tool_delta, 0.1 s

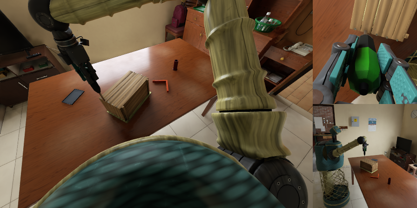R -314 335 401, -1 100 1, 85 1 -53, 31. Base. Head -17 54. Camera 676, 0 81 59, 100 0 0

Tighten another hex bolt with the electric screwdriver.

R500499505500499500490 B500500500
